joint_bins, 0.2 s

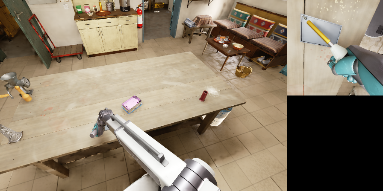R joints -27 71 84 31 -58 133, 563 383 59, 31 86 -41, -35 -29 -89, 0, tips 37 66 101, 19 31 75, 5 29 74, -8 25 72, -21 27 72. Torso joints 685. Base. Camera 30 151 904, 65 -19 -73, -27 -96 0

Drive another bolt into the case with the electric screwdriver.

129 128 130 128 128 127 0 128 128 128 128 128 128 128 128 128 128 128 128 128 129 127 128 128 128 128
